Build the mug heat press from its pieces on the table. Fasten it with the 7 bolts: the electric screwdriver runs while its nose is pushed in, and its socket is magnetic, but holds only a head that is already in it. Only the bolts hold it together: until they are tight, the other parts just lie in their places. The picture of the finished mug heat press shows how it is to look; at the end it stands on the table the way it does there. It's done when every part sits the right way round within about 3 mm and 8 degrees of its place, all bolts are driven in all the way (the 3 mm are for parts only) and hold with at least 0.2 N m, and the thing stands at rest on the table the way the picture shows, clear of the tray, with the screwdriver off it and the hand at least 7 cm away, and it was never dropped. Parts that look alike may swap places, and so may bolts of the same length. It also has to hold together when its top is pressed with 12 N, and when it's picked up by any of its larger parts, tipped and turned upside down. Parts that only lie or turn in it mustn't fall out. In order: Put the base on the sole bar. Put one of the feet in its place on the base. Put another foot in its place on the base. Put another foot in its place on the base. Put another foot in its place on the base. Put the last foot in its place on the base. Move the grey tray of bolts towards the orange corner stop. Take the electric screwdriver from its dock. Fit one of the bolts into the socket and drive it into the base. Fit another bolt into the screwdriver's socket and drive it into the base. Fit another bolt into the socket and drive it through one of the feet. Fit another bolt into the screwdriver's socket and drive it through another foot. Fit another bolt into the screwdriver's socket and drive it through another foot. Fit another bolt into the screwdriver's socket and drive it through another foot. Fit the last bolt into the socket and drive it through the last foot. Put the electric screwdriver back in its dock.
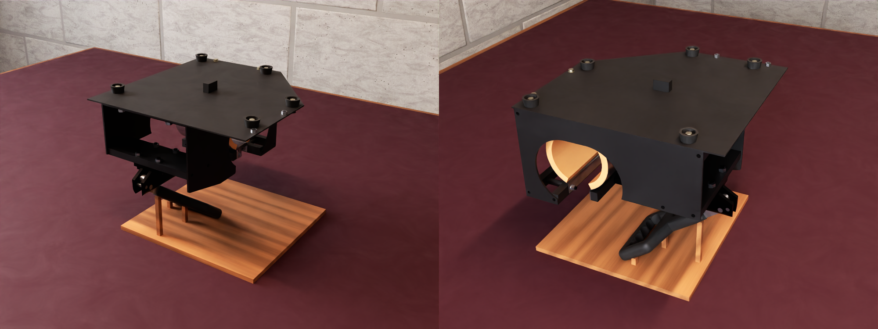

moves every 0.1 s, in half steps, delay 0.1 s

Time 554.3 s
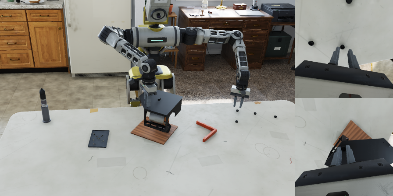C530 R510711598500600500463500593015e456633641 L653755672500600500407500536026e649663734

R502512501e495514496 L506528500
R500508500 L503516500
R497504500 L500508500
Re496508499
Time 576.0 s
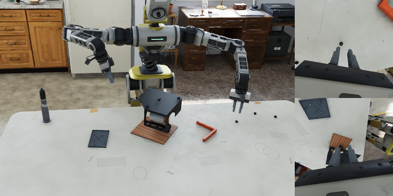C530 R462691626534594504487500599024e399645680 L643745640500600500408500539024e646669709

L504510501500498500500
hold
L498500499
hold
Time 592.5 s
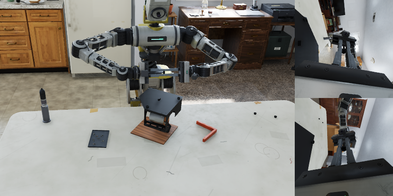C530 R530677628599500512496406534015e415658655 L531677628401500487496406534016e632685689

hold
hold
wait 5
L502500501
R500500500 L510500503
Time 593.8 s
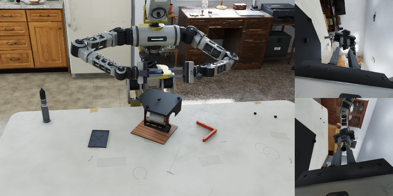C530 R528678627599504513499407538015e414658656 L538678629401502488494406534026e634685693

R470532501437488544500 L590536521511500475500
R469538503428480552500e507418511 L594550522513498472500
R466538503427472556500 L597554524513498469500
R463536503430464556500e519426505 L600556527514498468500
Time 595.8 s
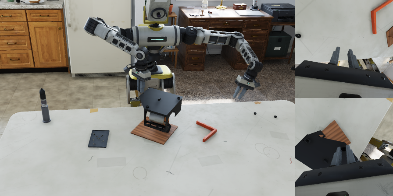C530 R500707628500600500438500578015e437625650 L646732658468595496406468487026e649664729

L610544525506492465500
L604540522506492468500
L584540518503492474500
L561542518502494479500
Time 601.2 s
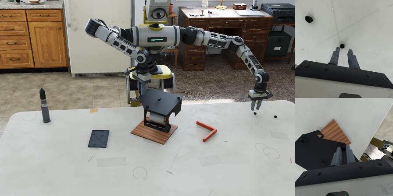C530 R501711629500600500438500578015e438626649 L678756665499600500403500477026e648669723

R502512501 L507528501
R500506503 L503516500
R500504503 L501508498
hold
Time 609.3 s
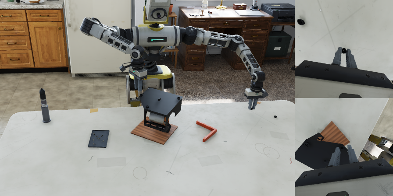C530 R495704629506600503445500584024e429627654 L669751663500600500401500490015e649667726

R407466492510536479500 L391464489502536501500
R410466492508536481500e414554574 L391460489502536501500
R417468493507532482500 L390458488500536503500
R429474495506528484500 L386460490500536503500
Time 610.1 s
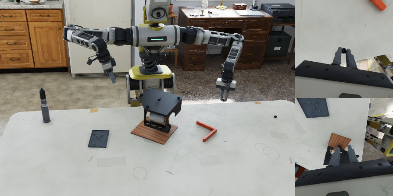C530 R464692627533594505485500599024e399645679 L622734658501600500409501542015e649666724

L393466491502536501500
R500500500 L390464491500536500500
L388464490500536500500e474512416
L390464488502536501500
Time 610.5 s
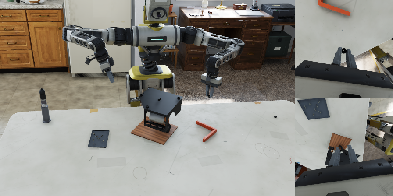C530 R462691627534594504487500599024e398646680 L599727656501600500424500565015e646670710

L391464487502538501500
L393466488500538500500
L393466491500536500500
L391464489500536500500
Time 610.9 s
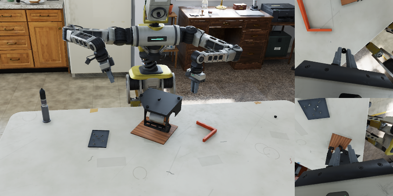C530 R462691627533594504487500599024e398646680 L575719653501600500445500583015e637672690

L393464488499536502500e423482411
L391464489500536503500e419458419
L390462491502536501500
L387460491500536500500e401458435
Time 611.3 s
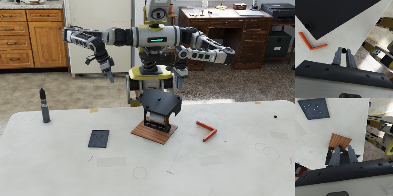C530 R462692627533594505487500599024e398647680 L552711651501600500469500595015e620668670

L387466488500536500500e399450446
Re500496500 L389470485499536502500
L397480486499534502500e404476468
R500500500501500498500 L410498489499530502500
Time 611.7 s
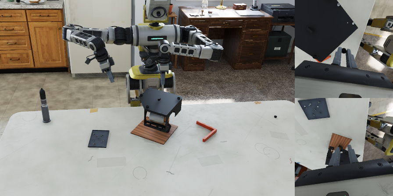C530 R462691627533594504487500599024e398645680 L528704648501600500496500600015e598659658

L432512490499522502500
L461526493500512503500
L485526496
L497516497
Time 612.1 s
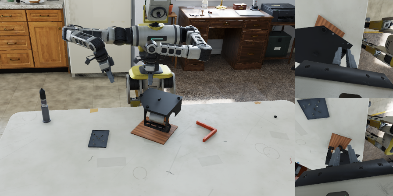C530 R462691627534594505487500599024e398645680 L513705646501600500512500599015e584658655

L501504498500500500500
hold
hold
L500500500
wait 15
L498508499
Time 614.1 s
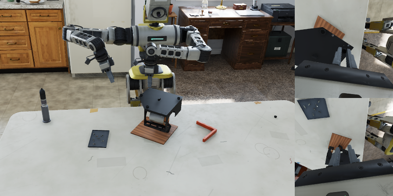C530 R462691627534594505487500599024e398645680 L513707646500600500513500599015e584660655

L496518499
L496522499
L497520497
L498518496
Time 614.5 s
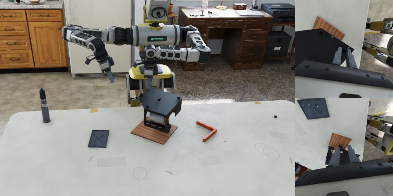C530 R462691627534594505487500599024e398645680 L512711646500600500513500599015e583661655

L500514497
L500510500
L500506500
hold
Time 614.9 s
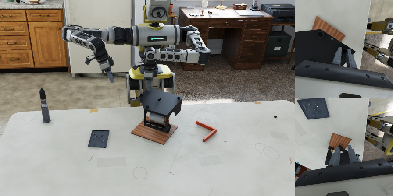C530 R462691627534594505487500599024e398645680 L512714645500600500513500599015e583663655

L498500499500500500514
L498500499500500500509
hold
hold
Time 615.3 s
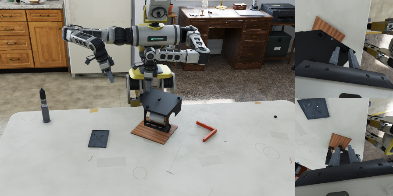C530 R462691627534594505487500599024e398645680 L512714645500600500513500599024e583663655

hold
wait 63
L500492500
L502478501
L510464503500496500500
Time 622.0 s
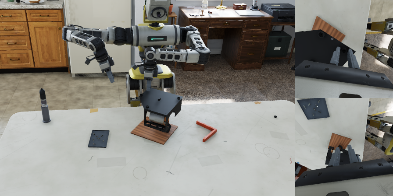C530 R462691627534594505487500599024e398645680 L512712645500600500513500599024e583662655

L526454503499488502500
L550454503500476503500
L577462502502466504500
L594478503500458506500
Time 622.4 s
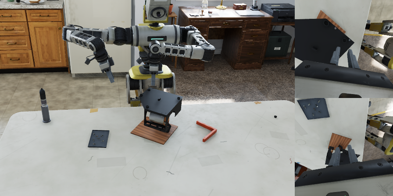C530 R462691627534594505487500599024e398645680 L519703646499600500500500600024e589658656

L603496508498452506500
L607510512499452504500
L610516512499452504500
L612522510499452504500
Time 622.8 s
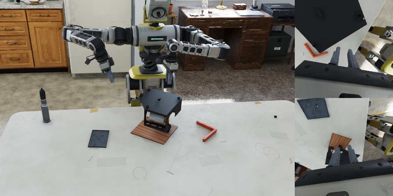C530 R462691627534594505487500599024e398645680 L542703648495600498466500594024e611659664

L612528510499454504500
L612530510498454506500
L610532509496454505500
L610530506497454503500
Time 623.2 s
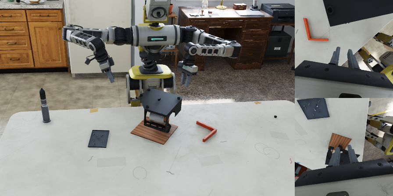C530 R462691627534594505487500599024e398645680 L566709650492599493436500576024e633663682

L610528503497454503500
L611526502495454503500
L613526506493454502500
L614528507494454500500
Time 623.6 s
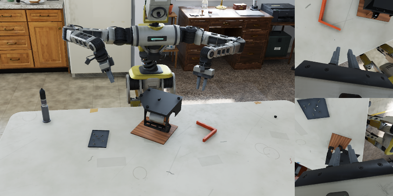C530 R462691627534594505487500599024e398645680 L590715651492599487413500550024e645664705

L617528507496454502500
L617528507496454502500
L614528505494454500500
L611528505493454499500
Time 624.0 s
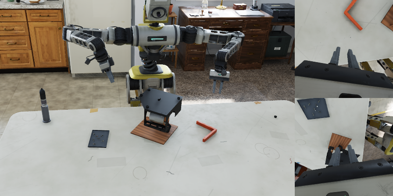C530 R462691627534594505487500599024e398645680 L614721653496598482402499518024e649662725

L611528505493454499500
L613528506496452499500
L614530505496452499500
L611530505494454498500
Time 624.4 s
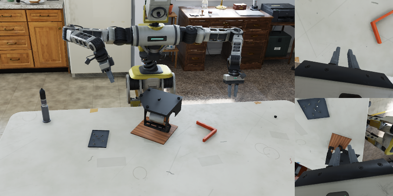C530 R462691627534594505487500599024e398645680 L639727654504597478402500483024e649659735

L607528509493454496500e498504514
L609526511493454496500
L613530509495454496500
L614532507495454496500
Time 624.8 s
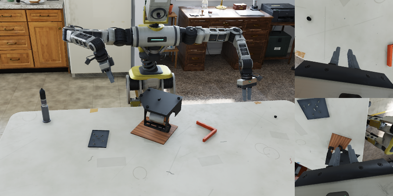C530 R462691627534594505487500599024e398646680 L662733656513596476413500450024e649659738

L613534509495454496500
L610532512495456496500
L606530514497456495500
L595530512497462495500e499516460
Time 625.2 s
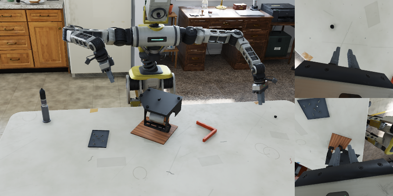C530 R462691627534594505487500599024e398646680 L687740659523595479435500424024e649662734

L579530506498470496500
L555530500498480496500
R500502500 L532530493500490497500
L515520492498496499500
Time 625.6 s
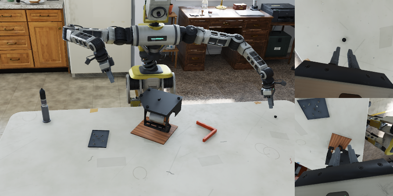C530 R462691627534594505487499599024e398645680 L702747660529594484451500413024e649666725

L504510495
hold
hold
hold
hold
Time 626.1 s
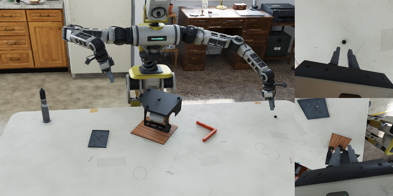C530 R462691627534594505487500599024e398645680 L703749659530594483452500412024e648668723

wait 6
L504506498
L511514493
L519526490
L526536488
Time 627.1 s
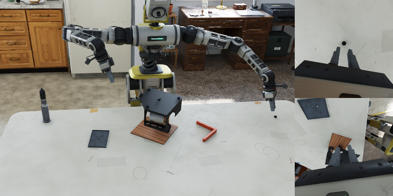C530 R462691627534594505487500599024e398645680 L705750658530594483452500412024e648670721

L523538491
L516532493
L514526493501500498500
L511522493
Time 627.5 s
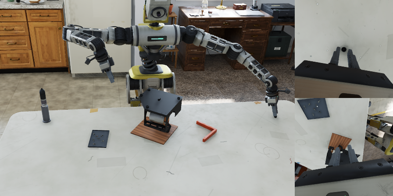C530 R462691627534594505487500599024e398645680 L709758656529594483452500412024e645677712

L507520495
L504516498
L501510498
hold
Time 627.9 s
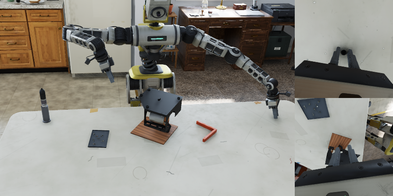C530 R462691627534594505487500599024e398645680 L710761656530594484452500412024e641681705

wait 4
L501504498
L501498498
L501494498
L500494500
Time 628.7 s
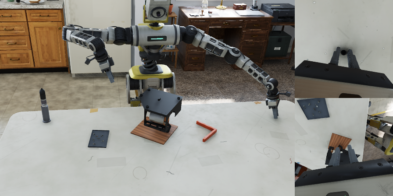C530 R462691627534594505487500599024e398645680 L710761656530594484452500412024e641681705

hold
hold
hold
L502500501500500500476
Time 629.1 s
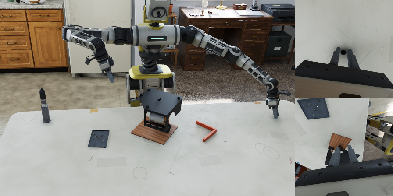C530 R462691627534594505487500599024e398645680 L710760656530594484452500412024e642680706

hold
hold
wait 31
L500498500
L498488499
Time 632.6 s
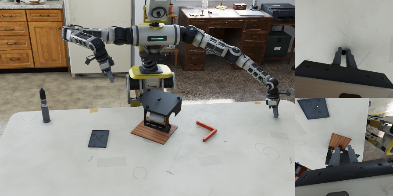C530 R462691627534594505487500599024e398645680 L710760656530594484452500412015e642680706

L498474499
L484466494500502500500
L465464486500506500500
L437464476499512502500
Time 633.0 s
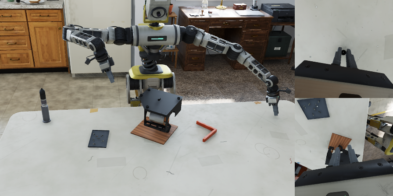C530 R462691627534594505487500599024e398645680 L708755655530594484451500413015e644676710

L414466472499516502500
L402466467500516500500
L399466462502518501500
L399466459502518501500
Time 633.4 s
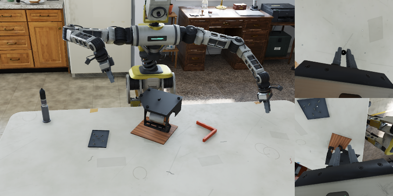C530 R462691627534594505487500599024e398645680 L690747648528594480442500419015e648669720

L400464457500518503500
L398464456499518502500
L394466455500520500500
L393470457500520500500
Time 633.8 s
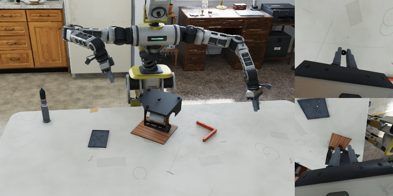C530 R462691627534594505487500599024e398645680 L668739639525594476431500427015e648667721

L397470458500518500500
L399468462502518501500e494500466
L399468465502518501500
L398466466500518500500
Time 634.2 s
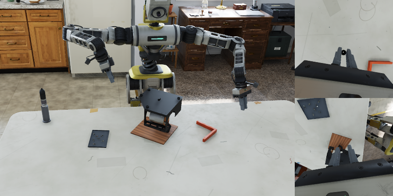C530 R462691627534594505487500599024e398645680 L646733630522594474422500438015e648667716

L396468465500518500500
L399466462499518502500
L401466459500518500500
L401468459500518500500e475498434
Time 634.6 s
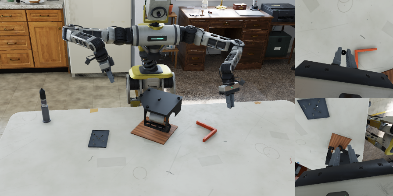C530 R462691627534594505487500599024e398645680 L624725623518594471414500449015e645668706

L399470459502518501500
L399468459502518501500
L396468456500520500500
L396470456499520502500
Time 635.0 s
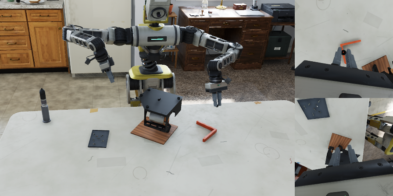C530 R462691627534594505487500599024e398646680 L602718613513594469408500461015e638668691

L396472459499518502500
L396472462500518500500
L395472464498518499500
L395470464500518500500
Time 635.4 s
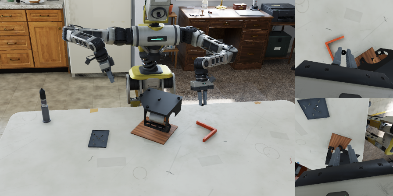C530 R462691627534594505487500599024e398645680 L580712605509594467403500474015e627668676

L396466462499518502500
L396466462499518502500
L396468462498518499500
L396474462500518500500
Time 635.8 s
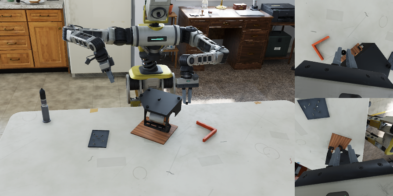C530 R462691627534594505487500599024e398645680 L557706596504594467401500487015e611665664

L400480463499518502500
L412496468499516502500
L428510473497512500500
L456522481497508500500
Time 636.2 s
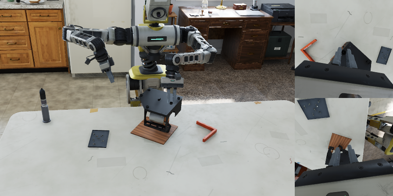C530 R462691627534594505487500599024e398645680 L537703589500594466400500500015e592661656

L481528489
L495520496
hold
hold
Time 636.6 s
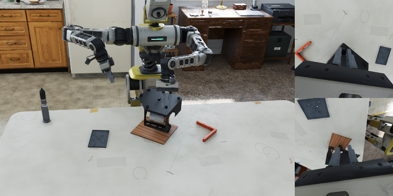C530 R462691627534594505487500599024e398645680 L533707587499594465400500502015e585663655

hold
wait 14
L500502497
L499512492
L500520487
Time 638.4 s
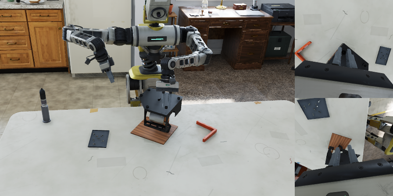C530 R462691627534594505487500599024e398646680 L533707587499594465400500502015e586663655

L500520487
L499516492
L501514496
L501514498
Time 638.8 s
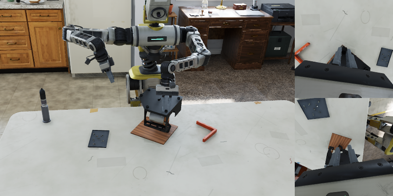C530 R462691627534594505487500599024e398646680 L533712584499594465400500502015e584665655

L500510500
hold
L499502502
L499502502501500498514
L500502500503500500509
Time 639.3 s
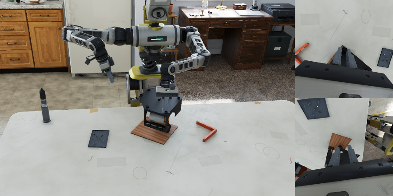C530 R462691627534594505487500599024e398645680 L533713584499594465400500502015e583666655

hold
hold
hold
hold
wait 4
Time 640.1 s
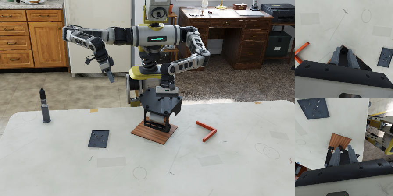C530 R462691627534594505487500599024e398646680 L533713584499594466400500502024e583666655

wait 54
R500502497499502502504 L500496500
R496508492500508503500 L500486500
R494516485500518506507 L503474503
R489528475499530510500 L517466511
R484540466500542513513 L535464524
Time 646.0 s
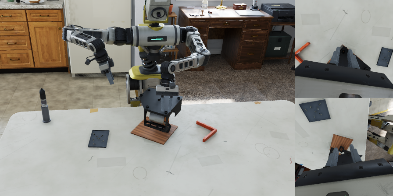C530 R462693625532595503494499600036e398645680 L533711585499594466400500502024e583664655

R479550456503554518500 L557474538500498500500
R476560448505566522516 L572486551500496500500
R472572440508576525500 L583490557500496500500
R469578437512584523516e539504436 L586490562500496500500
